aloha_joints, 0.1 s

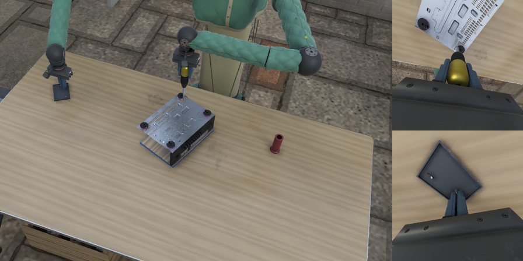R joints 73 75 -98 92 -96 66 18, 686 -653 16, 0 0 -100, 1 -100 0, 2. L joints 86 29 -88 117 -93 92 -92, 627 -30 264, 0 0 -100, 0 -100 0, 37. Torso joints 704. Base. Camera 1972 364 1554, -62 -15 -77, -31 95 7
[1.505, 0.504, -1.532, 2.037, -1.627, 1.602, -1.611, 0.33, 1.280, 1.312, -1.714, 1.601, -1.670, 1.144, 0.306, 0.02, 0.704, 0.000, 0.000, 0.000]

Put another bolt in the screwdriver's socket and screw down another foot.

[1.445, 0.501, -1.465, 2.036, -1.654, 1.658, -1.617, 0.01, 1.286, 1.315, -1.712, 1.606, -1.669, 1.153, 0.306, 0.05, 0.699, 0.000, 0.000, 0.000]
